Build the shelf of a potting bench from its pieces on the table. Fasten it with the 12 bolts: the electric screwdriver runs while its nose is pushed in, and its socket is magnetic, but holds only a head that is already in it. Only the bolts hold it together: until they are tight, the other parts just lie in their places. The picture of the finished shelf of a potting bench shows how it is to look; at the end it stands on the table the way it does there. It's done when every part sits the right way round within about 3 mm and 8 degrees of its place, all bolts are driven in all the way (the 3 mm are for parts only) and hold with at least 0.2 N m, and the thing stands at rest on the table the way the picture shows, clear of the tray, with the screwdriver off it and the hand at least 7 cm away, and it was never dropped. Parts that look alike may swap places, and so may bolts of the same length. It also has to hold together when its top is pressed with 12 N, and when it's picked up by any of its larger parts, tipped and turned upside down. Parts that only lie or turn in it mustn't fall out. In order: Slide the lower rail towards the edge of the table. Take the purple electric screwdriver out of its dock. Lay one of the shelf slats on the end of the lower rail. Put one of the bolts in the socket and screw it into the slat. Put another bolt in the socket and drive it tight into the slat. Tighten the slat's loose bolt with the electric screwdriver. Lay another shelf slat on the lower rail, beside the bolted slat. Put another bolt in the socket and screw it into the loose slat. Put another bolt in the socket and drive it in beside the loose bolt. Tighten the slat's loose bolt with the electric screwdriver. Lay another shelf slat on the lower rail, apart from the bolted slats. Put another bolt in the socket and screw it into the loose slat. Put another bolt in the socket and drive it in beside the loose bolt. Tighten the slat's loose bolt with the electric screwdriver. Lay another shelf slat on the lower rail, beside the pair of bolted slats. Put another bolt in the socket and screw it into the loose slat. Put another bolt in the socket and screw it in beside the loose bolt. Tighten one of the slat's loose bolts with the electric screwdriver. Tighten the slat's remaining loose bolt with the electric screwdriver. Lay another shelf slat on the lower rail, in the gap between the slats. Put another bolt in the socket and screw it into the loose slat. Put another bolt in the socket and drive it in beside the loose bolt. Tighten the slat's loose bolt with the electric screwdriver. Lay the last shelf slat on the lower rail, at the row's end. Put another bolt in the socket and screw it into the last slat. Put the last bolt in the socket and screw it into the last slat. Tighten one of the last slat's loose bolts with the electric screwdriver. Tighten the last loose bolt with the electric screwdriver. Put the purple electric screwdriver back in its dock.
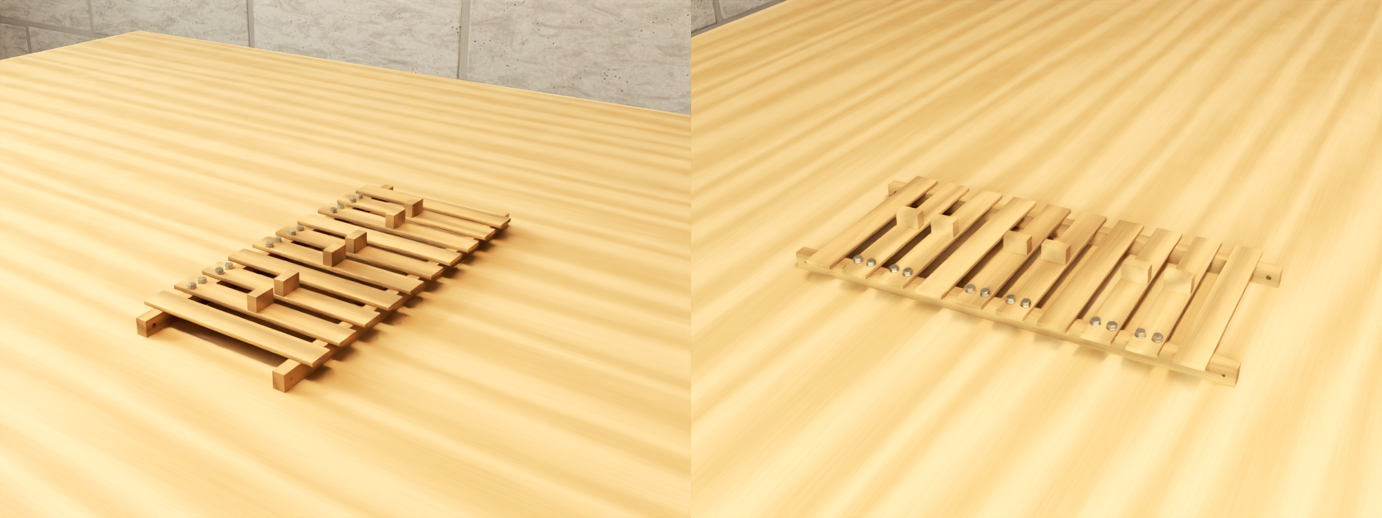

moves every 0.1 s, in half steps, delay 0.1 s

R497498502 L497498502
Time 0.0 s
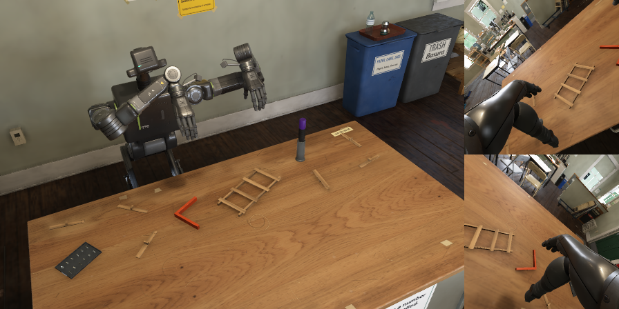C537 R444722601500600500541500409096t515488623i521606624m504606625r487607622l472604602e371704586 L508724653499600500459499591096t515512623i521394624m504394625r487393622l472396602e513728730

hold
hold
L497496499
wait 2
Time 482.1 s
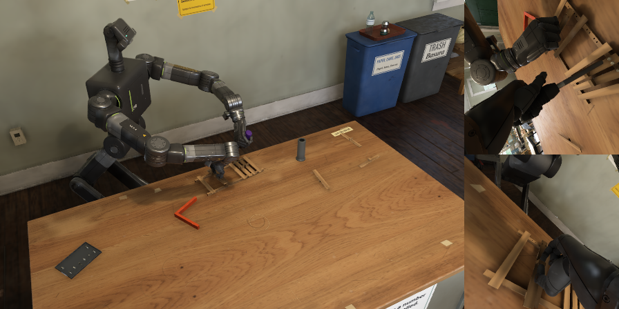C537 R467797614499600500446500584000t517535606i519554608m506544567r490542559l479541553e412731577 L509768627573566481548472583000t564403579i521469576m505473565r489474561l471455574e456731725

hold
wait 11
Rt501502500
hold
hold
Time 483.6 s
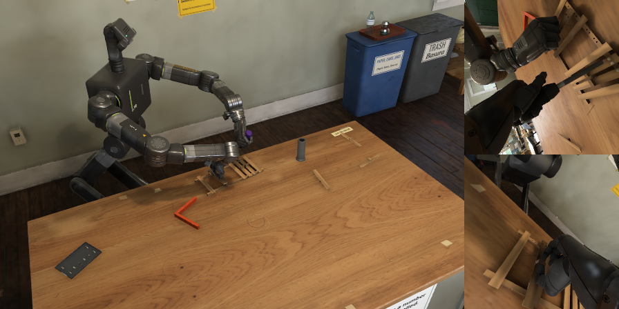C537 R467797614499600500445500584000t518535606i519554608m506544567r490542559l479541553e412731577 L509768627573566481548472583000t564403579i521469576m505473565r489474561l471455574e456731725

Rt500503499
hold
hold
hold
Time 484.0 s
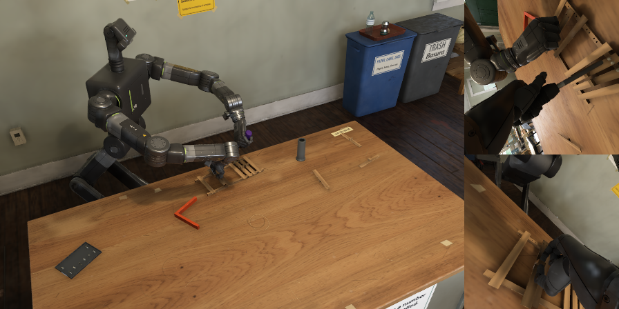C537 R467797614499600500445500584000t518535607i519554608m506544567r490542559l479541553e412731577 L509768627573566481548472583000t564403579i521469576m505473565r489474561l471455574e456731725

hold
hold
Rl500500501
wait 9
R499498503
R499508505500498500500
R498522508
R498528508
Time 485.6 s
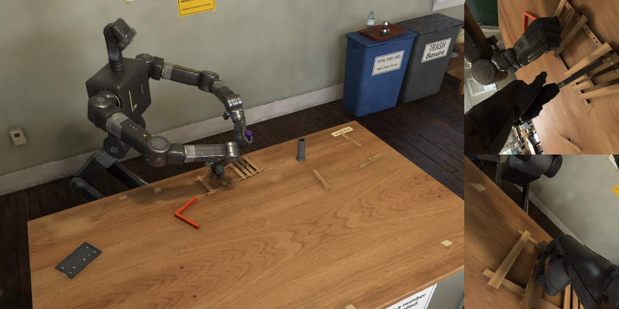C537 R467798615499600500445499583000t518535607i519554608m506544567r490542559l478541554e412731578 L509768627573566481548472583000t564403579i521469576m505473565r489474561l471455574e456731725

R500524504
R501518502
R498516501
R497510502
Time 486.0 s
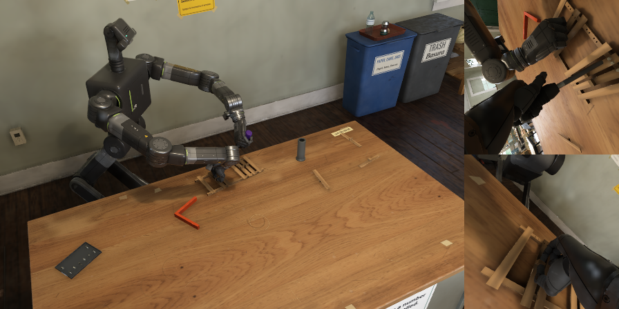C537 R468803615499600500445499583000t518535607i519554607m506544567r490542559l478541554e413734580 L509768627573566481548472583000t564403579i521469576m505473565r489474561l471455574e456731725

hold
Rl501500500
hold
Rl501500499
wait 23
R498504501
R498498501
R497492502
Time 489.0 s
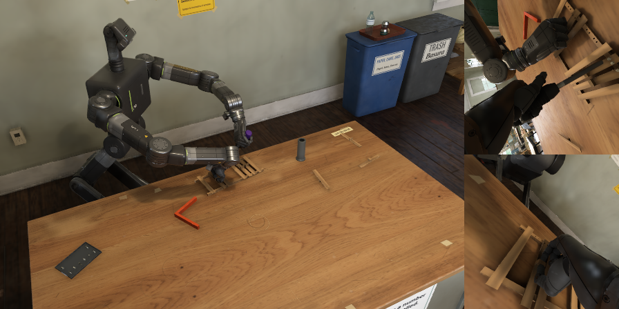C537 R468803615499600500445499583000t518535606i519554607m506544567r490542559l479541553e413735580 L509768627573566481548472583000t564403579i521469576m505473565r489474561l471455574e456731725

R495490503
R493490504
hold
R497498502
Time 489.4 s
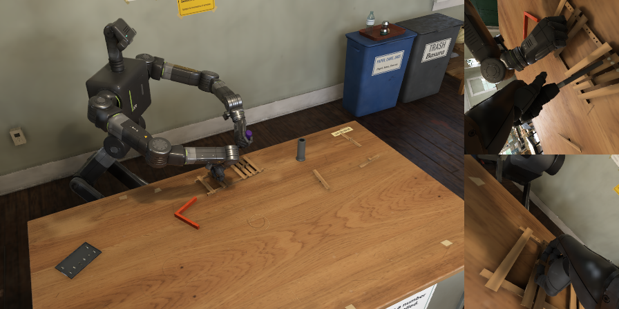C537 R467802616499600500445499583000t518535606i519554607m506544567r490542559l479541553e413734579 L509768627573566481548472583000t564403579i521469576m505473565r489474561l471455574e456731725

R498504501500502500500
R497508502
R497508502
R497506502
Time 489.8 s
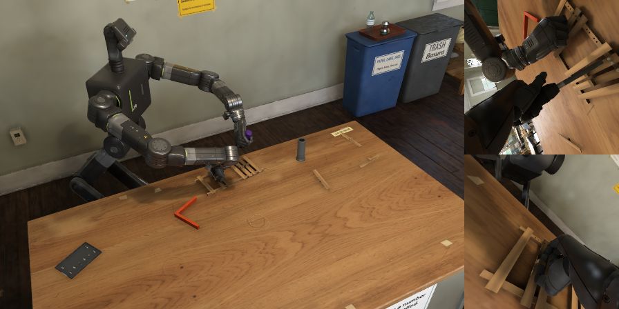C537 R467803616499600500445499584000t518535606i519554607m506544567r490542559l479541553e412735579 L509768627573566481548472583000t564403579i521469576m505473565r489474561l471455574e456731725

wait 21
Rt500504499
hold
hold
hold
hold
Ri500497500
hold
hold
hold
hold
hold
hold
hold
hold
hold
hold
hold
Rt500503499
Rt500501500i500499500
Rt500499500i500501500
Rt500499500
Rt500498500i500502500
Rt500497501i499503501
Rt500494502i499507501
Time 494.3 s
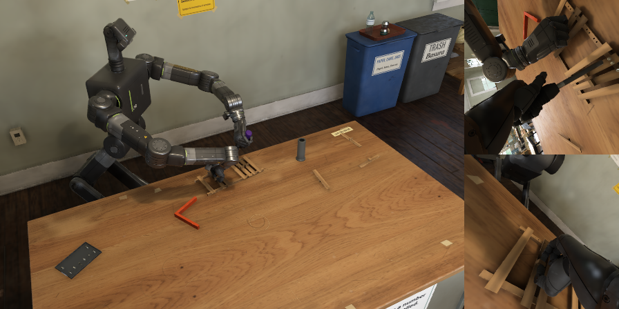C537 R467804616499600500445499584000t518534606i519554606m506544567r490542559l479541553e412735579 L509768627573566481548472583000t564403579i521469576m505473565r489474561l471455574e456731725

Rt500492502i498512501m500500502r500499503l500499502
Rt499491503i498513502m500501503r500499505l500500503
Rt499492502i498510502m500501504
Rt500496501m500499506r500500504l500499504
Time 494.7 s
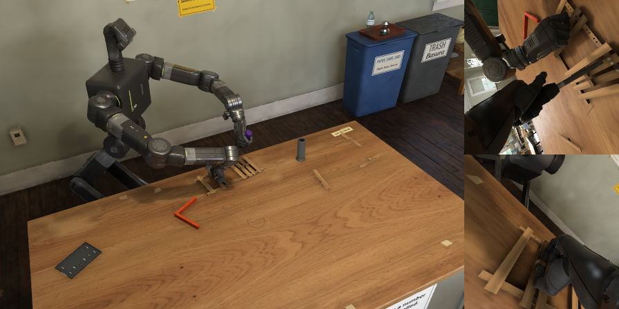C537 R467804616499600500445499584010t518529606i518564607m506544568r490541562l478540555e412735579 L509768627573566481548472583000t564403579i521469576m505473565r489474561l471455574e456731725

Rt500499500i500500501
Rt500503500i500496500m500499500r500500499l501499500
R497498499m500500497r500500497l501500497
R497490499t500503500
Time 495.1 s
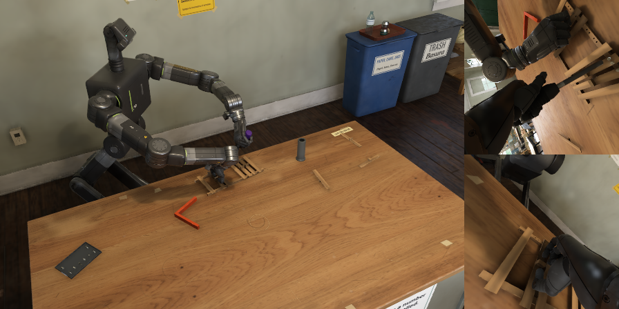C537 R467804616499600500445499584013t517527606i517566607m506543573r490541565l478539559e412735579 L509768627573566481548472583000t564403579i521469576m505473565r489474561l471455574e456731725

R497474499i500498500m500500497r500500497l500500498e502482492
R498460501t500502499m500500497r500500497l500501498
R497458502t501500501i500501501m500500503r500500503l500500503
R497464502m500499504r500500505l500499505
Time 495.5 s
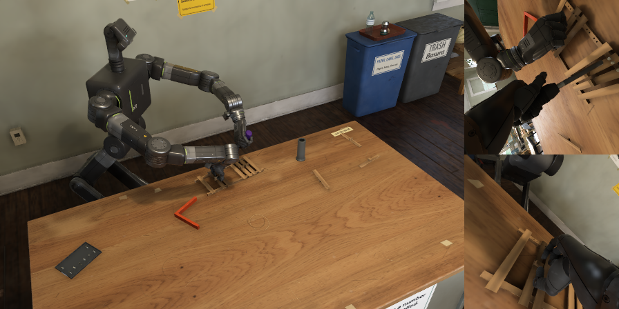C537 R467800616499600500446500584008t517530606i518563607m506544569r490540561l479540555e412732578 L509768627573566481548472583000t564403579i521469576m505473565r489474561l471455574e456731725

R497478502t500499501m500500505
R498490501l500500502
hold
hold
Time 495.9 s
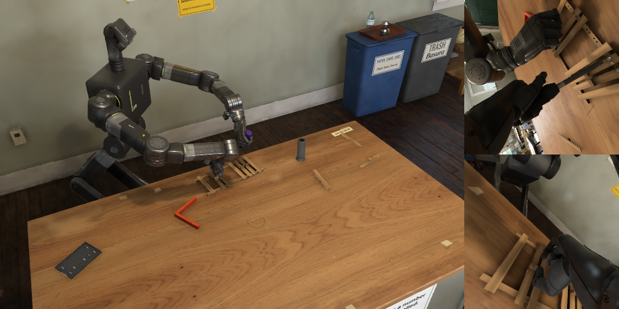C537 R466795616499600500445499584009t518530607i518564608m506543573r490540566l478539560e412730576 L509768627573566481548472583000t564403579i521469576m505473565r489474561l471455574e456731725

hold
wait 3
B496495497
B488487493
B479478488
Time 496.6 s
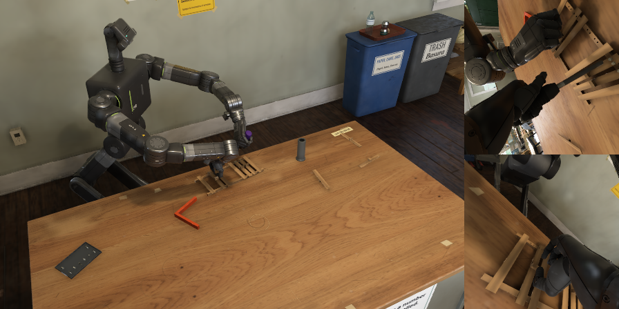C537 R466796615498600500446499584009t517530607i518564608m506543574r490540566l478539560e411730576 L508768626572566481548472583000t564403579i521469576m505473565r489474561l471455574e456731725

B471470483
B463462478
B458457475
B455454474
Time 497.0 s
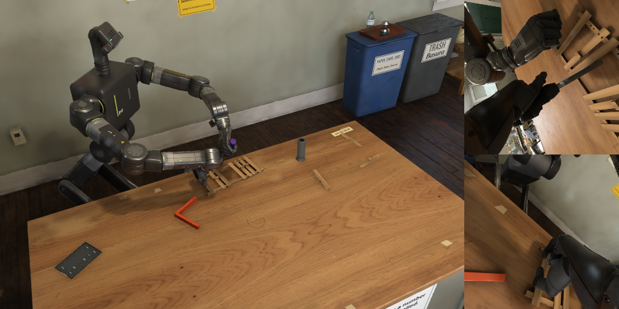C537 R445795599499600500450500587009t517530607i518564608m506543574r490540566l478539560e392730564 L488768608571566477553472580000t564403579i521469576m505473565r489474561l471455574e444731712

R499498503 B454453473
B454454473
B456456474
B460459477
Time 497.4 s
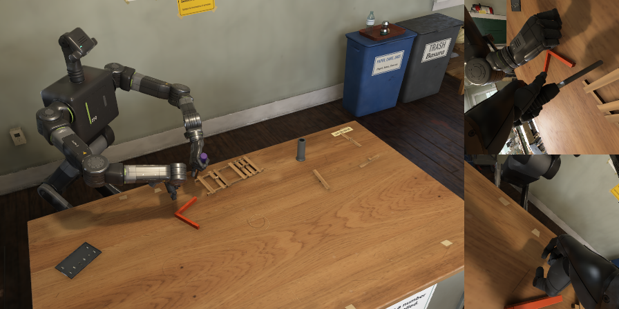C537 R415795579499600500457499590009t517530607i518564608m506543574r490540566l478539560e359730549 L459768584569566471559471576000t564403579i521469576m505473565r489474561l471455574e423731691

B466465480
B472471484
B481480489
B491490494
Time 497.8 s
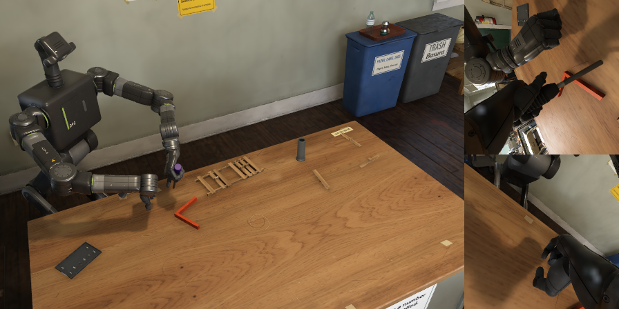C537 R392795566499600500462499593009t517530607i518564608m506543574r490540566l478539560e333730539 L436768569568566468562471573000t564403579i521469576m505473565r489474561l471455574e405731677

hold
hold
hold
hold
